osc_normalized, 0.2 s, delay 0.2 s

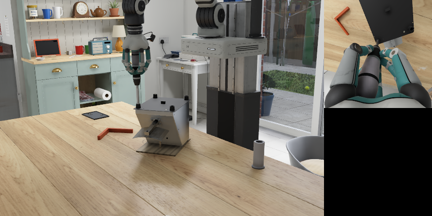R 583 169 341, -6 -8 -99, 62 78 -10, 18, tips 0 -31 149, 16 -3 146, 4 8 141, -7 10 142, -18 3 145. Base. Camera 1339 1481 571, -54 -81 -24, -83 56 -2

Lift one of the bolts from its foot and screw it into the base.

[-0.014, 0.005, 0.000, 0.001, 0.003, 0.167, 0.96, 0.000, 0.000, 0.000, 0.000, 0.000, 0.000, -0.008, 0.007, -0.001, -0.006, -0.018, -0.012, 0.000, 0.000, -0.006, 0.000, 0.000, 0.000]
